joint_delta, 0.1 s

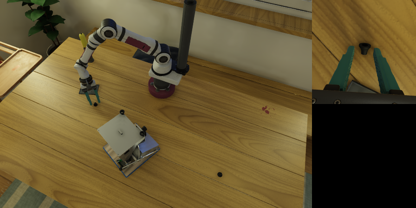R joints 59 49 96 13 49 43, 277 -317 22, 22 22 -95, 70 -71 0, 38. Camera 768 315 1054, -51 -23 -83, -41 91 -1

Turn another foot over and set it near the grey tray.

R444475523392442668500
